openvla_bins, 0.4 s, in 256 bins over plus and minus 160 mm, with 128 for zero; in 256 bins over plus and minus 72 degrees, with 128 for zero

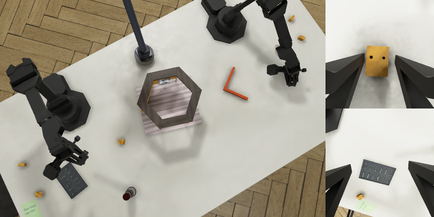R -347 173 1132, -1 22 98, 87 49 -10, 66. L 665 -163 1455, 41 21 89, -10 98 -18, 35. Camera 1414, 0 -19 -98

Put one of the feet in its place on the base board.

128 128 128 128 128 128 255 129 128 130 128 128 128 81
